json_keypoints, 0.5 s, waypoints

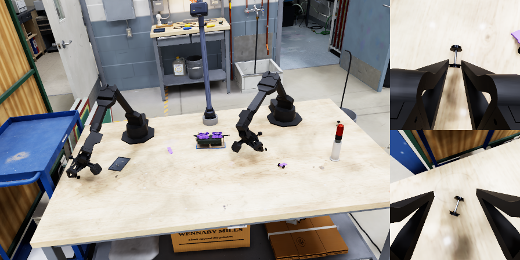R 428 -771 38, -19 -60 -78, -95 30 0, 66. L 404 228 33, -11 53 -84, 98 19 0, 19. Camera 1719 -132 1003, -85 1 -52, 7 99 -9
{"right": {"points": [450.7, -699.4, 130.8, 468.5, -784.5, 37.7, 386.6, -758.4, 37.8]}, "left": {"points": [416.4, 164.9, 133.7, 422.7, 231.9, 32.5, 384.7, 224.7, 32.7]}}

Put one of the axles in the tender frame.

{"left": {"points": [416.3, 165.0, 125.2, 422.0, 231.8, 23.9, 385.4, 224.9, 24.2]}}
